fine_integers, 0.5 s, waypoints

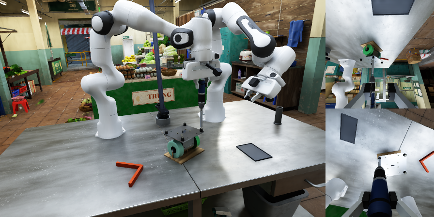R 449 79 345, 1 1 -100, 31 -95 0, 31. L 489 310 267, 0 -69 -72, 100 0 0, 27. Camera 1300 -319 541, -92 23 -31, 25 97 -5
44873,7934,34497,-30983,-4970,-238,3124,48940,31023,26732,17749,17713,-7082,2668

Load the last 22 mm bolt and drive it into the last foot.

44791,7921,34102,-30972,-4972,-238,0,48929,31034,26741,17761,17697,-7088,2669
